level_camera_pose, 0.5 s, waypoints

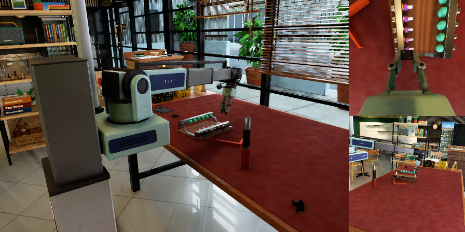R 287 472 1543, -29 93 -23, -58 3 82, 26. Base. Camera 593, -1 31 95, 100 4 0
R572618636471593477442503582026 B500500500

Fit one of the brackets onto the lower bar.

R578629633467591475441500581001
